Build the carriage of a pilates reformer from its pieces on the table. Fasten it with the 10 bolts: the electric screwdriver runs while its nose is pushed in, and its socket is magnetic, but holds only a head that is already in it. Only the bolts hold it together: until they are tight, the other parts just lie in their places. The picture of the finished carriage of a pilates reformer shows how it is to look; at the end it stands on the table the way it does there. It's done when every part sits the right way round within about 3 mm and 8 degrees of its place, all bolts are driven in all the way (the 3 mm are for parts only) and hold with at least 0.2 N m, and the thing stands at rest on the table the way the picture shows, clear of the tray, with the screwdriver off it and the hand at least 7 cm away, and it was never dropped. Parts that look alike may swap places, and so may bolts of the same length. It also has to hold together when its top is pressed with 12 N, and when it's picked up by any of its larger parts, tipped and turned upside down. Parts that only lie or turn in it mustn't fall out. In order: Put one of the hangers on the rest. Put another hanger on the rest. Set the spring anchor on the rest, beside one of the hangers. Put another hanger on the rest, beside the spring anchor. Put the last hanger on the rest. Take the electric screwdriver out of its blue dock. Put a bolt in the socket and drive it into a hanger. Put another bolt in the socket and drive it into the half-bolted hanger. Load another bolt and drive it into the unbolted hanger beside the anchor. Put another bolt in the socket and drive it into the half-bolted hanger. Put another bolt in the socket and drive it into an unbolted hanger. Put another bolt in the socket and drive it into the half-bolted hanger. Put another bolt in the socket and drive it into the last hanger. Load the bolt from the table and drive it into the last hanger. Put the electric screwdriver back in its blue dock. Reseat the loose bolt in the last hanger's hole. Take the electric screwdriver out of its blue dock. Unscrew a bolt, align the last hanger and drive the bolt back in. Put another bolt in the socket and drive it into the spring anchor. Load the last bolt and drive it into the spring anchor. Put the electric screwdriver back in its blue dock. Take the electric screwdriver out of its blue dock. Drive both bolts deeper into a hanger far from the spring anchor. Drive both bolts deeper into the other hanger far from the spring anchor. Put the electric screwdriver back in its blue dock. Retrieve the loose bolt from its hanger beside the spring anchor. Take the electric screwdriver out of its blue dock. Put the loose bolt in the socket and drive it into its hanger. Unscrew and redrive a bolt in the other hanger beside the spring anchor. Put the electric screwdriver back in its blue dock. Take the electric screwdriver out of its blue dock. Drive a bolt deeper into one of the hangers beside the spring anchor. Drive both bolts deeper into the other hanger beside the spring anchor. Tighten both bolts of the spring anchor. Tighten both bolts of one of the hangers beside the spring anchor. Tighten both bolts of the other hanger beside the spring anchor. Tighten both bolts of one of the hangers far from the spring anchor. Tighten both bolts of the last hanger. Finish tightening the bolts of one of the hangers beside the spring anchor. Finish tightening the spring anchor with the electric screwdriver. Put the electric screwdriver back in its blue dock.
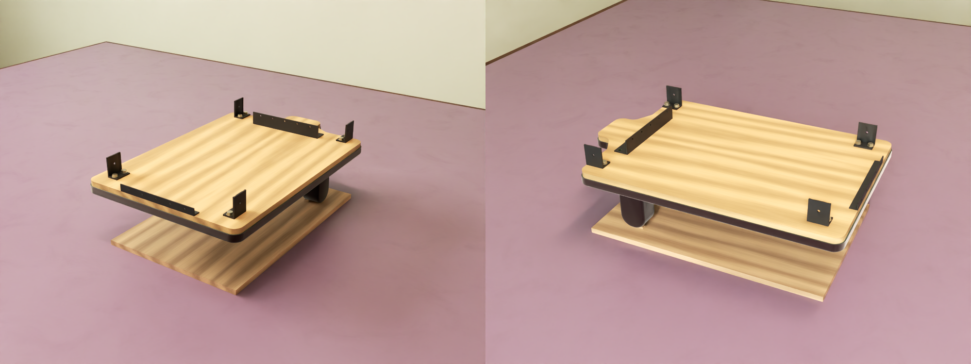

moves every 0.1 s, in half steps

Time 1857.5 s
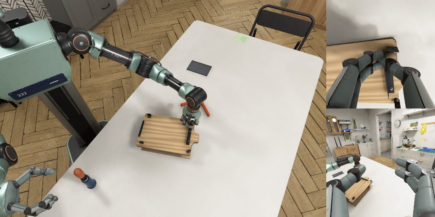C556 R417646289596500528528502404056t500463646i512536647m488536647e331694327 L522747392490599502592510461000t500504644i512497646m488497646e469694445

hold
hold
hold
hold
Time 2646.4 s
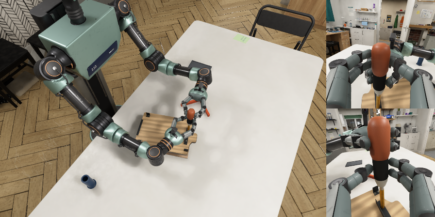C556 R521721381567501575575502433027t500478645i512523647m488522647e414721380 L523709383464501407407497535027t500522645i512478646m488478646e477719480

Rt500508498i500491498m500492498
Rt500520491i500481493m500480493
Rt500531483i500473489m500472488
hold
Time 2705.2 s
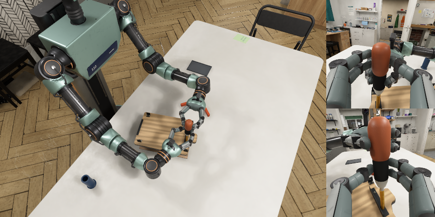C556 R518722368566501575575502434023t500481645i512520646m488520646e415716371 L520710369465502406406497535028t500522645i512478646m488478646e476714471

hold
hold
hold
hold
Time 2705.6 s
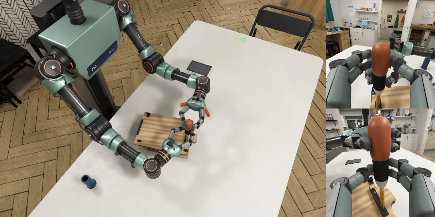C556 R518722368566501575575501434023t500481645i512520646m488520646e415716371 L520709369465502406406497535028t500522645i512478646m488478646e476714471

hold
R498500501 L500502503
R498504501 L500506503
R498508501 L500510503
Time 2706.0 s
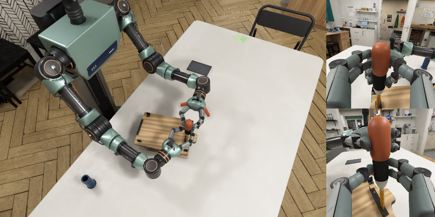C556 R518722368566501575575501434023t500481645i512520646m488520646e415716371 L520710369465501406406497535028t500522645i512478646m488478646e476714471

R498508501 L498510501
R497504500m500473489
L500504503
R497496500 L500498503
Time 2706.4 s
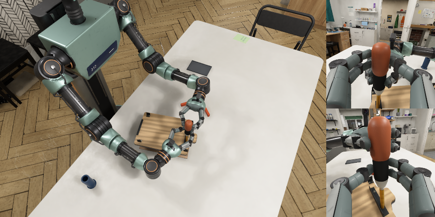C556 R518723368566500575575501434023t500481645i512520646m488520646e415716371 L519711369465501406406497535028t500522645i512478646m488478646e476714471

R500494500 L501494504
R500492500 L501492504
R498492501 L498492504i500527489
hold
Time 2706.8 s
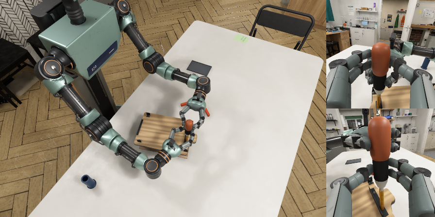C556 R518722368566501575575502434023t500480645i512520646m488520646e415716371 L520710369465502406406497535028t500522645i512478646m488478646e476714471

hold
hold
L500496503
hold
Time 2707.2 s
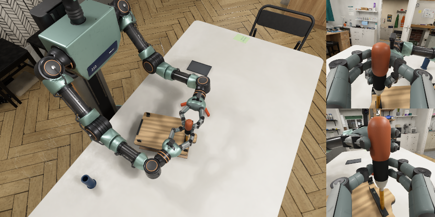C556 R518722368566501575575502434023t500480645i512520646m488520646e415716371 L520710369465502406406497535028t500522645i512478646m488478646e476714471

hold
R498496501500498500500t500521491i500482493m500482494 L498496504500498500500
R498496501500492500500t500505498i500496499m500496499 L498496504500492500500
R497496500500488500500t500499500i500501500m500501500 L496496505500490500500
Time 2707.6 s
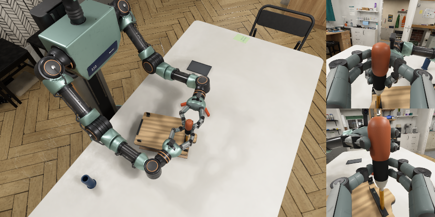C556 R518722368565501576576502435024t500479645i512520646m488520647e416715370 L520710369467502406406497533027t500522645i512478646m488478646e475715472

R498494501t500498500i500502500m500502500 L497496502499492498500
Rt500498500i500503500m500503500 L498494501
R497494502t500496500i500505500m500506500
R497492502t500492500i500508500m500508500 L498492504
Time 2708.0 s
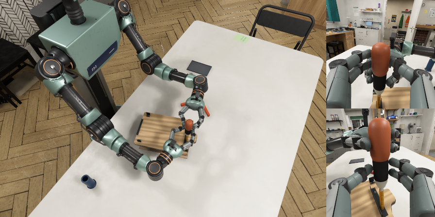C556 R518721367562501579579502438031t500476645i512524646m488524647e418712369 L520709369470502404404497530027t500522645i512478646m488478646e473717472

Ri500506500
L498490504
R497496502 L497492502
R497494502 L497494502
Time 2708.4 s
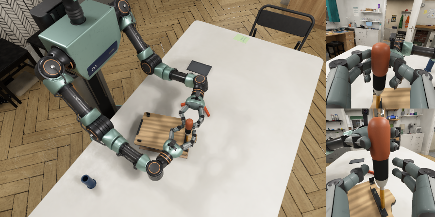C556 R518721367562501579579502438044t500469645i512530646m488530647e418712369 L520709370470502405405497530027t500522645i512478646m488478646e473716472

R497492502 L496494501
R498492504 L497492502
R497492502499504498500 L498490501500504500500
R495490504499506498500 L500490503500508500500
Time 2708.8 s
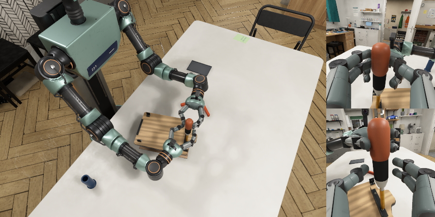C556 R518720367563501578578501437044t500469645i512530646m488530647e417713369 L520708369469502405405497531027t500522645i512478646m488478646e473716472

R495490504500508500500 L500490503498508501500
R498492504500508500500 L498492501498508501500
R498494504 L498494501
R497496502500502500500
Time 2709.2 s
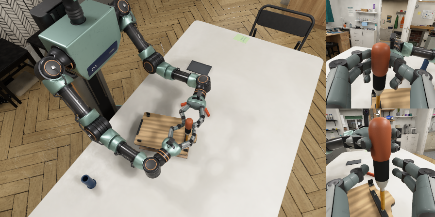C556 R518719368566501575575501434044t500469645i512530646m488530647e414716371 L520707369464501407407497536027t500522645i512478646m488478646e476713471

hold
hold
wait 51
R498498504
R498502504 L498500504
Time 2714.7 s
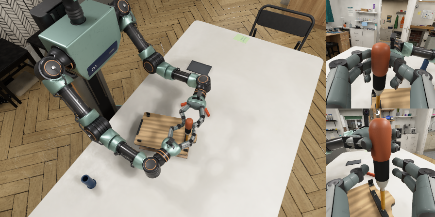C556 R517719368566501575575501434044t500469645i512530646m488530647e414716371 L520707369464501407407497535027t500522645i512478646m488478646e476713471

R498502504498500501500 L496502505
R498502504
R498500504 L498500504
R498502504 L498500504
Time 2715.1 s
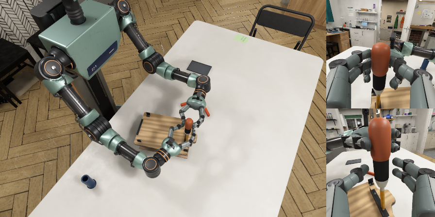C556 R517720368566502575575501434044t500469645i512530646m488530647e414717371 L520708370464501407407497535027t500522645i512478646m488478646e476714471

R498502501 L498502504
R498504501 L497502502
R498502501t500505500i500495500m500494500 L498504501
L498502501
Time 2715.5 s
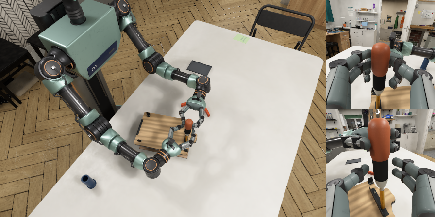C556 R518721368566502575575502434040t500471645i512528646m488528647e414716371 L520709370464501407407497536027t500522645i512478646m488478646e476714471

R500498503t500505500 L500500503
Rt500505500i500495500m500494500
Rt500505500i500496500m500494500
R497498502t500505500i500496500m500494500
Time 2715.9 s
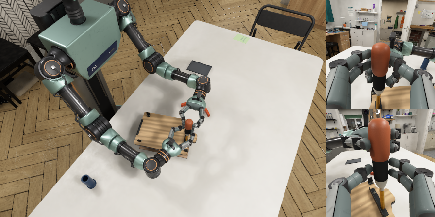C556 R518721368566502575575501434028t500477645i512522646m488522647e414716371 L520709370465501407407497535027t500522645i512478646m488478646e476714471

Rt500505500i500496500m500499499
Rt500501500i500500501m500498499
Rt500511496i500491497m500489496
Rt500523489i500481493m500478492
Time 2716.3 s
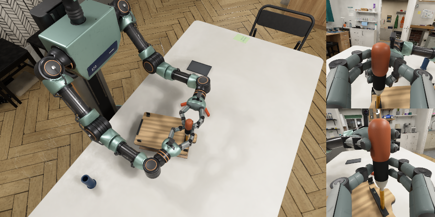C556 R518721368566502575575502434025t500479645i512521647m488521647e414716371 L520709370465501407407497535027t500522645i512478646m488478646e476714472

Rt500533482i500473488m500471488
hold
Rm500472488
hold
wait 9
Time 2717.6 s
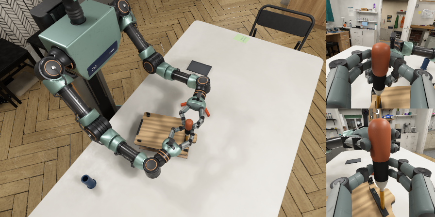C556 R518721368567502575575502433023t500481645i512520646m488520646e414717371 L520709370465501406406497535027t500522645i512478646m488478646e476714471

hold
hold
hold
hold
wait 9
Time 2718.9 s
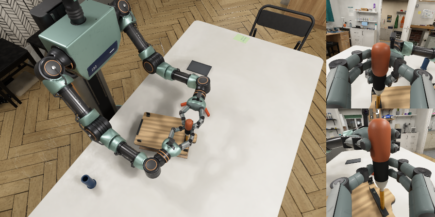C556 R518721368567502575575502433023t500481645i512520646m488520646e414717371 L520709370465501406406497535027t500522645i512478646m488478646e476714471

hold
hold
hold
hold
hold
hold
hold
hold
Ri500474488
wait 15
R497498502 L498498504
R497504502 L498502504
R498508501 L498508504
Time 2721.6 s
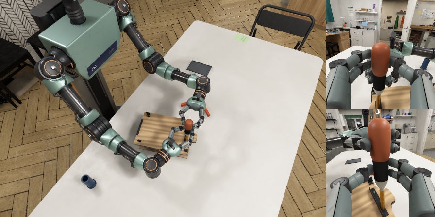C556 R518721368566501575575501433023t500480645i512520646m488520646e414716371 L520710370465501406406497535027t500522645i512478646m488478646e476714471

R498512501 L498512501
L498510501
R500508500
Rt500530484i500473488 L500506503
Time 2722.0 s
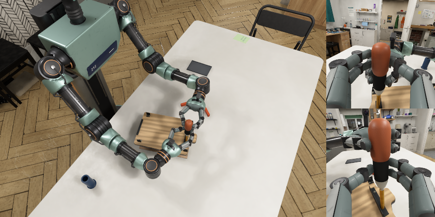C556 R518723368566501575575501434022t500481644i512520646m488520647e415716371 L520711370465501406406497535027t500522645i512478646m488478646e476714472

R500504500
hold
hold
hold
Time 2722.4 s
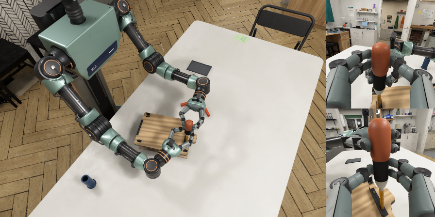C556 R518723368566501575575501434022t500481644i512520646m488520647e415716371 L520711370465501406406497535027t500522645i512478646m488478646e476714471

R498500501 L497500502
R498496501 L497496502
R498492501 L498492504
R498490501 L498490504i500527488
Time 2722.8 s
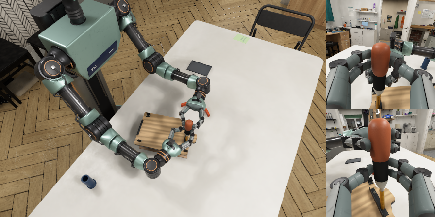C556 R518722368566502575575502434022t500481644i512520646m488520647e415716371 L520710370465501406406497535027t500522645i512478646m488478646e476714471

R498490501 L498490504
hold
hold
hold
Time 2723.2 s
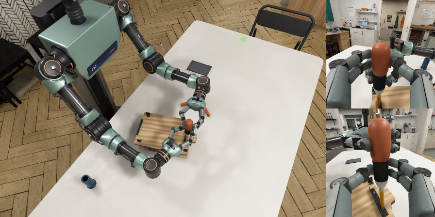C556 R518722368566502575575502434022t500480644i512520646m488520647e414716371 L520710370465501406406497535027t500522645i512478646m488478646e476714471

hold
hold
hold
R498498501500498500500t500527487i500477490m500476490
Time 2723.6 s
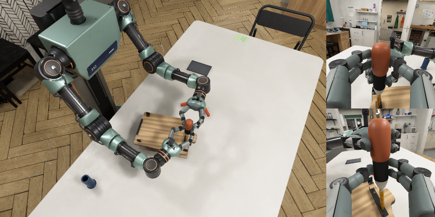C556 R518721368566502575575502434023t500480644i512520646m488520647e414716371 L520710370465501406406497535027t500522645i512478646m488478646e476714471

R500498500500494500500t500512496i500490497m500490497 L497496502502496499500
R500496500500488500500t500499500i500501500m500501500 L497496502502488499500
R498496501500490500500t500498500i500502500m500502500
Rt500498500i500503500m500503500 L498496504
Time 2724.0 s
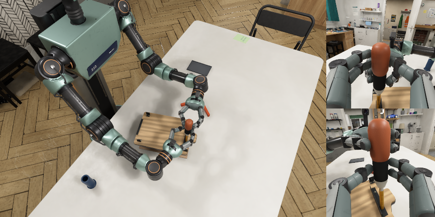C556 R518721368562502579579502438028t500477645i512522646m488522647e418713369 L520710370470502405405497530027t500522645i512478646m488478646e473716472

R498496504500498500500t500497500i500504500m500504500 L498494504
Rt500492500i500507500m500509500
R498494504m500507500 L497494502497498500500
R498494504 L497492502
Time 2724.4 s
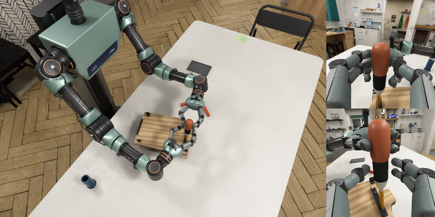C556 R518721368561502579579502439041t500470645i512528646m488529647e418712369 L520709370470501404405497530027t500522645i512478646m488478646e473717472

R498494504 L497490502i500528488
R498494504
R497494502 L498488501
R497492502 L497488502
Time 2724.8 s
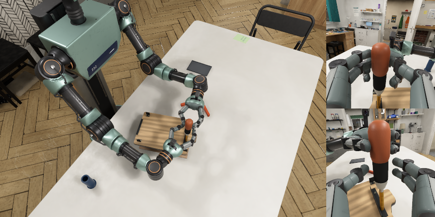C556 R518720368561502579579502439043t500469645i512529646m488530647e418713369 L520709370470501404405497530027t500522645i512478646m488478646e472717472

R497492502500502500500 L498486504500504500500
R497492502500506500500 L498488504500506500500
R497492502500508500500 L500488503499508498500
R498490504500510500500 L500494503500508500500
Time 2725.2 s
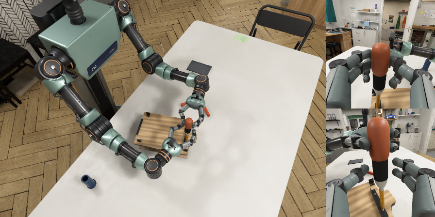C556 R518719368565502576576502435043t500469645i512529646m488530647e416714370 L519707370466501406406497534027t500522645i512478646m488478646e474715472

R498492504 L500492503500506500500
hold
hold
L498498501
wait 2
